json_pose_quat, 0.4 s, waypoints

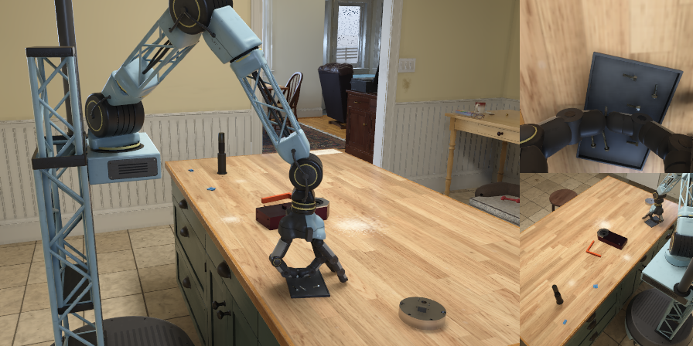R 455 -496 778, -6 0 -100, 99 -11 -6, 0, tips 0 -13 158, 30 112 167, 0 10 160, -30 113 166. Camera -14 -1526 1362, 32 91 -26, 94 -33 0
{"arm": {"position": [0.455, -0.496, 0.778], "rotation": [0.020, -0.745, -0.666, 0.021], "gripper": 0.000, "thumb": [0.000, -0.013, 0.158], "index": [0.030, 0.112, 0.167], "middle": [0.000, 0.010, 0.160], "ring": [-0.030, 0.113, 0.166]}}

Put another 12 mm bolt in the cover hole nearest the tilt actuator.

{"arm": {"position": [0.455, -0.495, 0.780], "thumb": [0.000, -0.012, 0.157], "index": [0.030, 0.118, 0.162], "middle": [0.000, 0.007, 0.159]}}
